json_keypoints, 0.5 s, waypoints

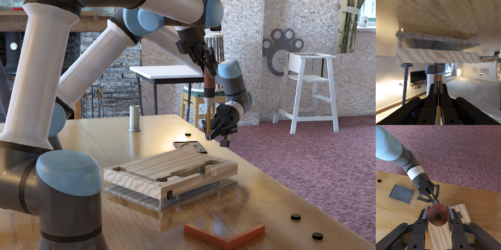R 537 122 319, 46 9 -88, 19 -98 0, 33. L 563 141 111, -69 -69 -23, 71 -71 -1, 1. Camera -56 -1439 525, 32 92 -22, 95 -32 2
{"right": {"points": [481.4, 110.8, 424.6, 532.2, 147.5, 319.0, 542.2, 95.9, 318.9]}, "left": {"points": [645.1, 223.1, 138.6, 570.2, 133.0, 110.5, 555.0, 148.2, 110.6]}}

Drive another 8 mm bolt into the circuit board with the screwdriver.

{"right": {"points": [483.8, 111.5, 424.9, 534.8, 143.7, 319.0, 542.9, 101.5, 318.7]}, "left": {"points": [645.2, 223.1, 138.9, 569.9, 133.4, 110.9, 555.7, 147.5, 111.1]}}
